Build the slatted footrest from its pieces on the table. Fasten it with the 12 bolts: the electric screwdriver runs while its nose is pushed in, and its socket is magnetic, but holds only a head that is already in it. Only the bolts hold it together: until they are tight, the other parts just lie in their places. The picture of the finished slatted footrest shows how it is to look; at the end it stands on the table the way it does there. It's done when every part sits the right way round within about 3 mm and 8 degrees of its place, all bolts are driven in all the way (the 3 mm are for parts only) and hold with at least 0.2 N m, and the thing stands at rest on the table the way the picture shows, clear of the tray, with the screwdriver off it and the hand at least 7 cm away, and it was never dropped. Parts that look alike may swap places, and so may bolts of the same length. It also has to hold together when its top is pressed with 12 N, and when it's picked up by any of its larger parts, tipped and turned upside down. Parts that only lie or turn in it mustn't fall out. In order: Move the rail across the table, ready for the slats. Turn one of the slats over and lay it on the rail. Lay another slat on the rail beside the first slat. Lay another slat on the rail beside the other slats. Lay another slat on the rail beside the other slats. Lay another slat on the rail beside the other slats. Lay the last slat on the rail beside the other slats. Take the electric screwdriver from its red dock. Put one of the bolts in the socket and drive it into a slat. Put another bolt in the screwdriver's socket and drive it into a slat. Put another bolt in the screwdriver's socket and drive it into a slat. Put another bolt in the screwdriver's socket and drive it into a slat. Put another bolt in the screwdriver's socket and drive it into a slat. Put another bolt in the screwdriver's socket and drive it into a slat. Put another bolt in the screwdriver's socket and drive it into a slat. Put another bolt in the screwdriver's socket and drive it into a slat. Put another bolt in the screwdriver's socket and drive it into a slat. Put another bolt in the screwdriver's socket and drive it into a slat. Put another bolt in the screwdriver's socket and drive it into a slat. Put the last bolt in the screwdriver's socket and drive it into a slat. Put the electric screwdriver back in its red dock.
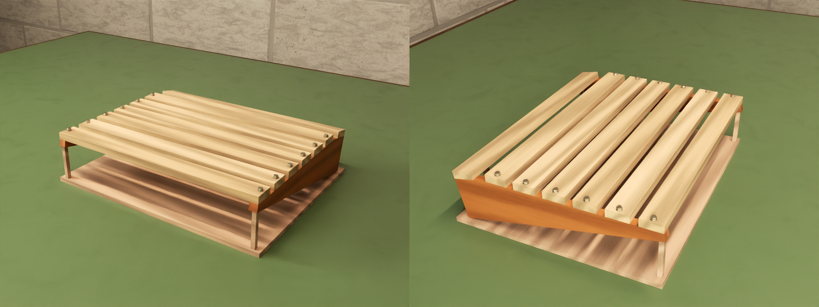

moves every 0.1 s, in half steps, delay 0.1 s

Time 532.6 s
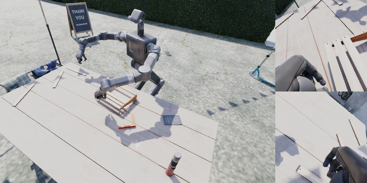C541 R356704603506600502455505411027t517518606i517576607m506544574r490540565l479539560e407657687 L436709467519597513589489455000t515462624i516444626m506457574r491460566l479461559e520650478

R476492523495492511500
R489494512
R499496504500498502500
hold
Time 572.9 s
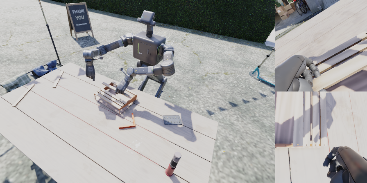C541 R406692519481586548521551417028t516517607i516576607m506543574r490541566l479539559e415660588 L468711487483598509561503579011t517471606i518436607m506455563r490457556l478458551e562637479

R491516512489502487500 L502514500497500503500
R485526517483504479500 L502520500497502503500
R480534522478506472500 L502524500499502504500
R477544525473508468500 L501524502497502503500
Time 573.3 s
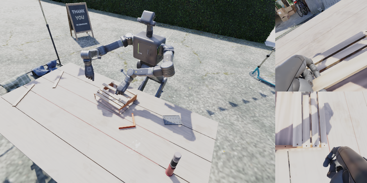C541 R404696521491591541524542412028t516517607i516576607m506543574r490540566l479539560e414663592 L468715487482598507562506578011t517471606i518436607m506455563r490457556l478458551e562639479

R477546527473508468500 L502522500
R477540525474506471500 L500516500498500500500
R483528520479506476500 L500512500497500495500
R488520514486504482500 L502508500494500492500
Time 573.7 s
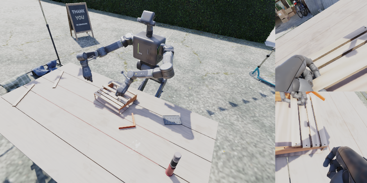C541 R400706526514597522526518405028t516517607i516576607m506543574r490540566l479539560e413673605 L468719486482598506562507578011t517471606i518436607m506455563r490457556l478458551e561643479

R494510507 L502504500492500490500
R500504502497500497500 L502502500490500489500e472486505
L502500499489500487500
R504496501500500500500 L502500500489500485500
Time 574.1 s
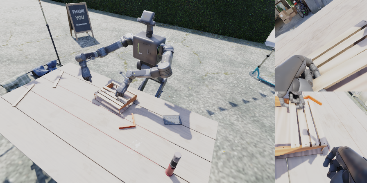C541 R399708526518597519526513404028t516517607i516576607m506543574r490540566l479539560e413674607 L468721486490599500563507577011t517472606i518436607m506455563r490457556l478458551e556641480

L502500500489500487500
L502500500491500487500
L504500501494500490500
L502500500496500493500
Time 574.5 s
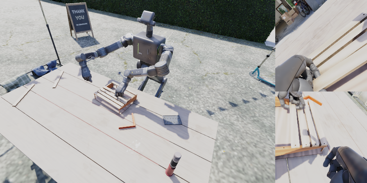C541 R399708526518596519526514404028t516517607i516576607m506543574r490540566l479539560e413674607 L468721486499600494563506577011t518472606i518436607m506455563r490457556l478458551e551640482

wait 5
R502498500
hold
hold
hold
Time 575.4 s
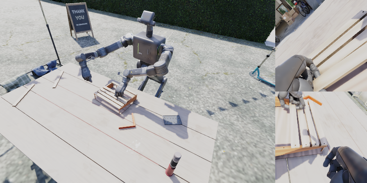C541 R399708526518596519526514404028t516517607i516576607m506543574r490540566l479539560e413674607 L468721486500600492564506577011t518472606i518436607m506455563r490457556l478458551e550640482

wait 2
L504498501t500495498i501507497
L505498503t500497499i501506498
L505498503t499498499i500505498
Lt499499499i500504498m500500501r500500501l500500501
Lt499500499m500501503r500500502l501501502
Li500503499m500501504r500501503l501501503
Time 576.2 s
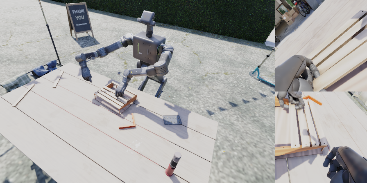C541 R399708526518596519526514404028t516517607i516576607m506543574r490540566l479539560e413674607 L468721486500600492564506577012t517472607i518435608m506455563r490458557l478458551e550640482

Lm500501504r500501503
Lm500500503r500501503l500501502
Lm500500503l500501502
L504496499i500502499r500500502l500501502
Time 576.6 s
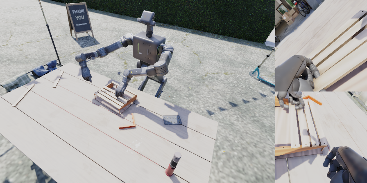C541 R399708526518596519526514404028t516517607i516576607m506543574r490540566l479539560e413674607 L468721486500600492564506577012t517473607i517435608m506456568r490459560l479460554e550640482

L507496498m500500502
L512498495t499500499r500500502l500500501
L515498491m500500501
L515498491m500500501l500500501
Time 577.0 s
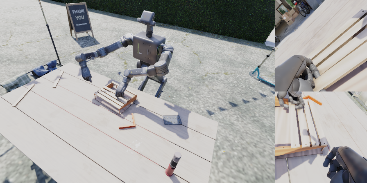C541 R399708526518596519526514404028t516517607i516576607m506543574r490540566l479539560e413674607 L470721486500600492564506577013t517473606i517435608m506456570r490459563l478460556e552640481

L514496493t500499500
L514498493m500500501
L514498495t500499500i500501500
L509498496t500500499i500501500m500500499
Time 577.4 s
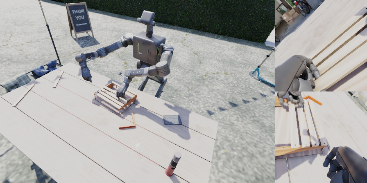C541 R399708526518597519526514404028t516517607i516576607m506543574r490540566l479539560e413674607 L472721484500600492564506577013t518473607i517435608m506456571r490459563l478460557e554639481

L507498496t499501499i500499500m500500499
L506496493t499502500i500498500
L508494494t499502500
L508494494
